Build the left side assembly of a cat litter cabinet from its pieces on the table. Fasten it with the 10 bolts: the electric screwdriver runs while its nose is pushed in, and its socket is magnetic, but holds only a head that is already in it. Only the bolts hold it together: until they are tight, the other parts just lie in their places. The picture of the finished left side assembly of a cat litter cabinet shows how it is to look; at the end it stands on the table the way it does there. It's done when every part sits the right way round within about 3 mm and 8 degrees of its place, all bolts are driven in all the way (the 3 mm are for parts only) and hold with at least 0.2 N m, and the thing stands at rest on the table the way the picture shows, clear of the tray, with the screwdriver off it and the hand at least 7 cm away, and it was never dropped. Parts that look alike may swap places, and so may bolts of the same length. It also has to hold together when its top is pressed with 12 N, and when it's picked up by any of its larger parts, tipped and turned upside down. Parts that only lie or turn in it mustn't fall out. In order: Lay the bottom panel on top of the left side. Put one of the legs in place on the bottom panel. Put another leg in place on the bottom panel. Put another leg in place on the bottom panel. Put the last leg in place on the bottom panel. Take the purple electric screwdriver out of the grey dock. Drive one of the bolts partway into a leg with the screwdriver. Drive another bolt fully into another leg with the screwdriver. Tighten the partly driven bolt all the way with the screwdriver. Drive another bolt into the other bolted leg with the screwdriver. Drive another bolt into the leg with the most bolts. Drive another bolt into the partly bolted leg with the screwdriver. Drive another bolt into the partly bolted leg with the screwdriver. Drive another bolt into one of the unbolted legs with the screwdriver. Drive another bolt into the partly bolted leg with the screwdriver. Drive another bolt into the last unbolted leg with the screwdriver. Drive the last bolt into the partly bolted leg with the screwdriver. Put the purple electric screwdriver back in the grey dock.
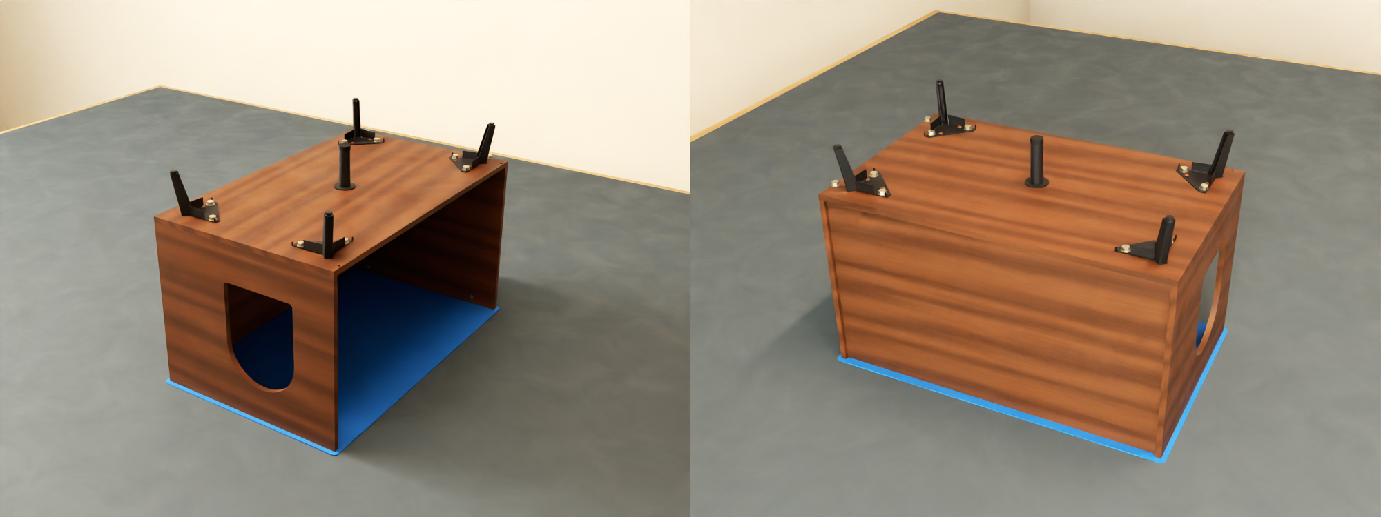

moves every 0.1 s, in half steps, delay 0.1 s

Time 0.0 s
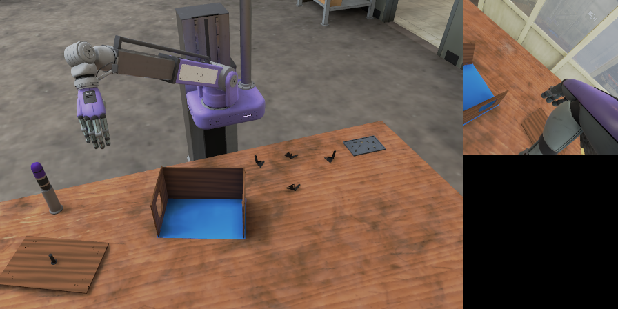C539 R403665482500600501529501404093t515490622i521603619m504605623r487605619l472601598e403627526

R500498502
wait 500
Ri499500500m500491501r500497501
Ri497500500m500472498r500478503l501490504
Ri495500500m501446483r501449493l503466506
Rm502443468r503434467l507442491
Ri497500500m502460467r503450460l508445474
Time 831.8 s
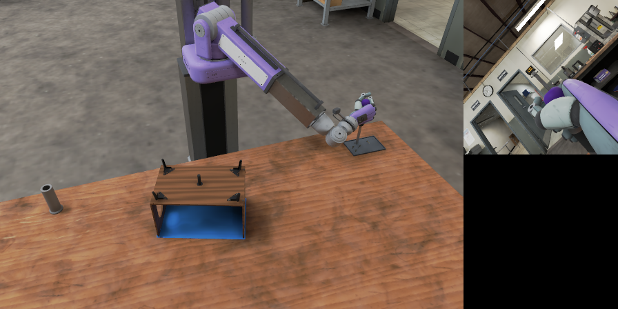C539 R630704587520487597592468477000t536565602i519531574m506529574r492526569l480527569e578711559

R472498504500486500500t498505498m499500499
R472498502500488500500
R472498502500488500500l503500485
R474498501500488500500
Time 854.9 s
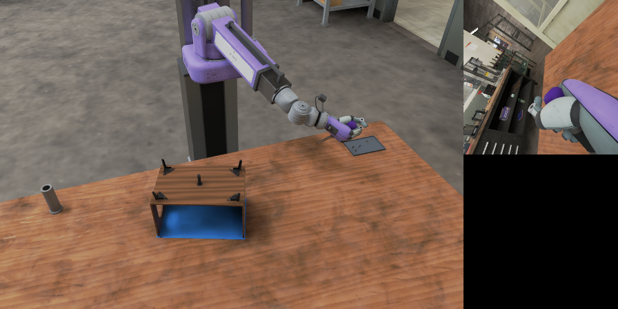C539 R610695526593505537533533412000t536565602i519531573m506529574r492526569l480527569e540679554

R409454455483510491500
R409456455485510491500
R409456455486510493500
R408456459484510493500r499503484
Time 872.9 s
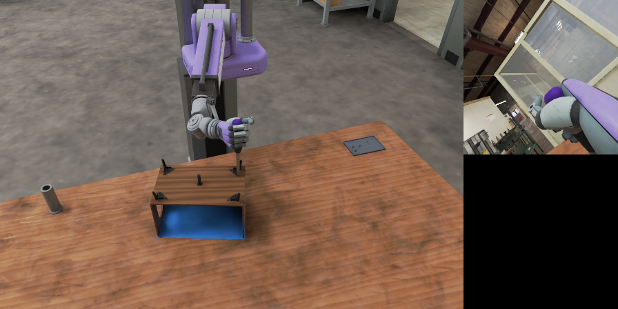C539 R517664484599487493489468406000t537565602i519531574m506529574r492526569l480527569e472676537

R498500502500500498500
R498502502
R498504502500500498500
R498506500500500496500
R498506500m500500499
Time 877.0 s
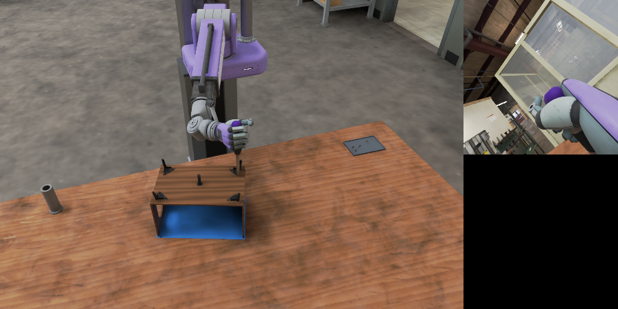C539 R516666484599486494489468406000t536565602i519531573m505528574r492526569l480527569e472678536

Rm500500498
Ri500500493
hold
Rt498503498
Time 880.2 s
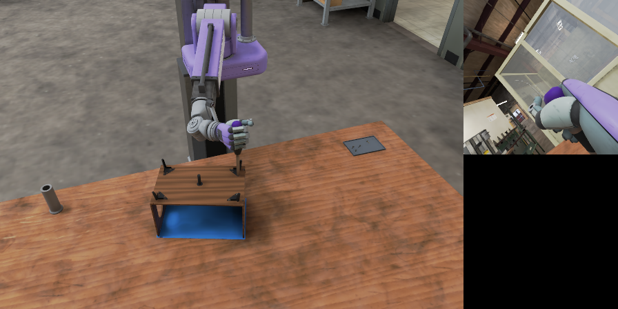C539 R516666484599486494490468406000t536565602i519531574m505529574r492526569l480527569e472678536

R500502498
R500498498502500498500
R500494498502500500500
hold
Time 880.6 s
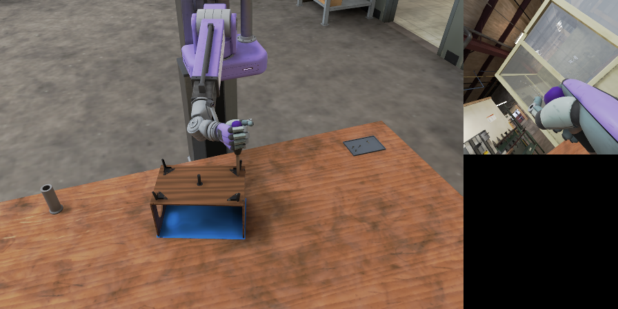C539 R516665484599487494490468406000t536565602i519531574m505529574r492526569l480527569e472677536

R500498500500500500500
R500498502
hold
Rl503501485
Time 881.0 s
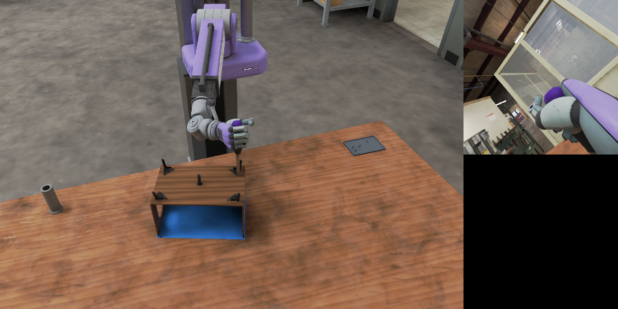C539 R517665484599487494490468406000t536565602i519531574m505529574r492526569l480527569e472677536

Rm501500498
hold
hold
hold
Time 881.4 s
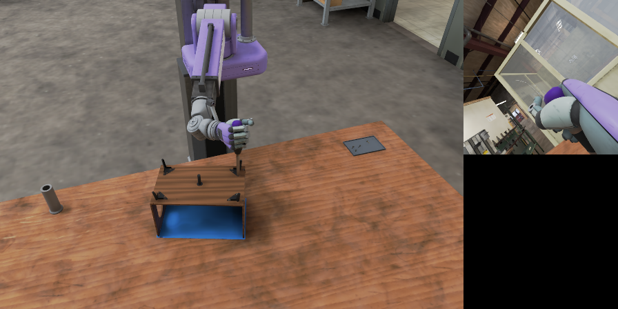C539 R516665484599487494490468406000t536565602i519531574m506529574r492526569l480527569e472677536

Rm500500499
hold
hold
R496498496502500498500
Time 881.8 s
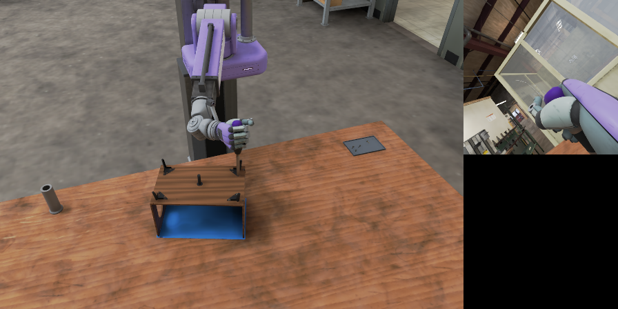C539 R516665484599487494490468406000t536565602i519531574m506529574r492526569l480527569e472677536

R489498491506500494500
R477498481511502487500l503500485
R466496474517502481500
R460498466521500477500m499500499
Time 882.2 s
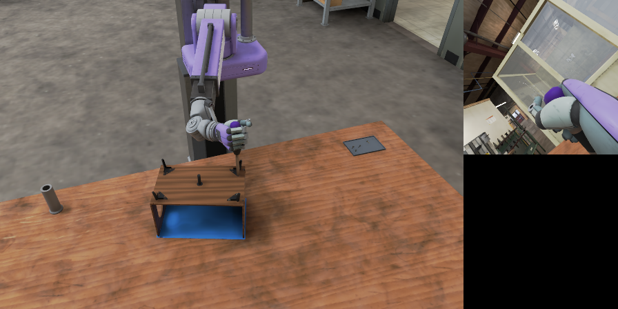C539 R513665481598481492488475404000t536565602i519531574m506529574r492526569l480527569e470678534

R460502462521500475500
R458506462521500475500
R458508464521502475500
R462510468519502477500
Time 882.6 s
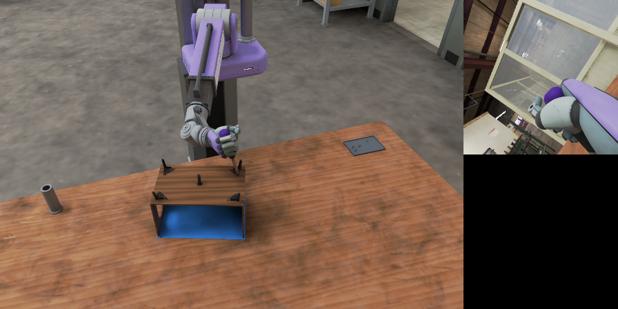C539 R505664473593466489485492401000t536565602i519531574m505529574r492526569l480527569e466680530

R468510472517500481500
R473510477513500483500
R475508483511502485500
R486500493m501500499
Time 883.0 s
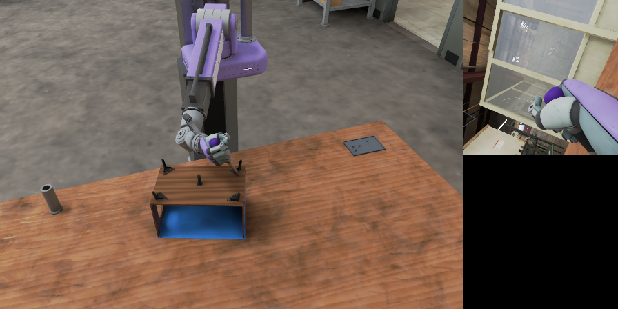C539 R498666467588455484485506401000t536565602i519531574m505529574r492526569l480527569e463682527

R496494498
R500486502
R500482502l502500485
R500486502
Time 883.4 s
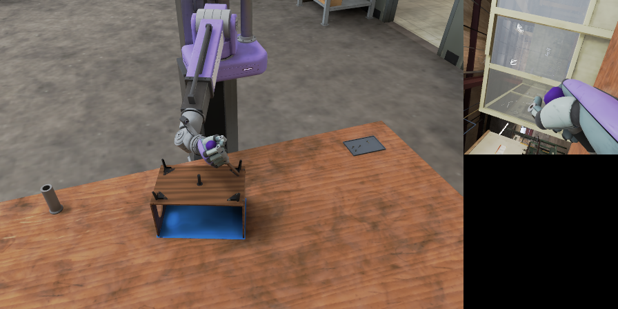C539 R497665467587454483484508402000t536565602i519531574m506529574r492526569l480527569e463681527

Ri500500492
R500496502
hold
Rl503500485
Ri501499492
hold
hold
Rm500499499
hold
hold
Rm499500498l503501485
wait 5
Rm501501499
hold
Ri502499492
hold
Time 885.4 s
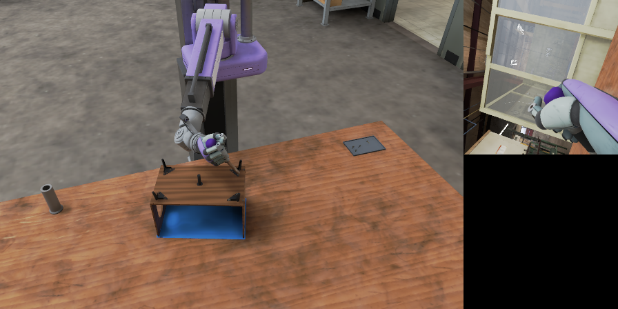C539 R497664467587454483484507402000t537565602i519531574m505528574r492526569l480527569e463681527

hold
Rl503500485
Rm500500499
Ri501498492
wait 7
Ri500499492
hold
Rl502500485
Rm500499499
hold
hold
Rt498504497i501499492
Rl503501485
hold
Rm500500498
hold
Rt499503499
Rm500501499
hold
hold
hold
hold
hold
hold
Rt498504498
hold
hold
hold
Rm500500498
hold
hold
Rl503500485
hold
hold
hold
hold
hold
hold
Ri502499492
Rt497504498m500499499
hold
Ri501499492
hold
Rm500500499
Rt498504498
hold
hold
Rm500501499
hold
hold
hold
hold
hold
hold
Ri500499492
hold
hold
Rm500500498
hold
hold
hold
hold
hold
Ri501499491
hold
hold
hold
hold
hold
Rm500499499r501503484
hold
Ri502499492
Rr500503484
hold
hold
Rm500500499
hold
Rt499504497
Ri501499492m500501499
hold
hold
Rr499503484
Rm500500498
Ri500499492
hold
hold
Rt498504499
hold
hold
hold
Rt497504497
Rr500503484
hold
hold
hold
hold
Ri501499492
Rt498503499
hold
hold
R500496502
R500484502
R500474502m501499499
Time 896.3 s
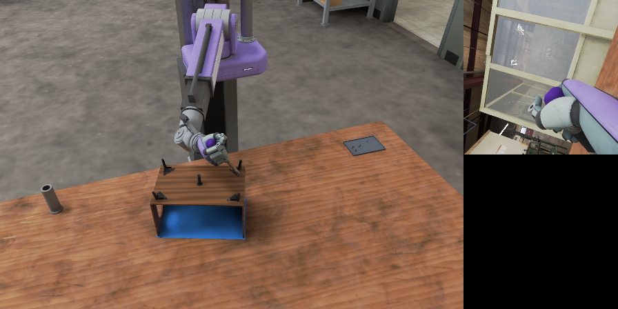C539 R497664467587454483484507402000t536565602i519531574m505529574r492526569l480527569e463680527

R506474508
R519482513500498502500
R533492520498496502500
R546500527496496502500m500500499
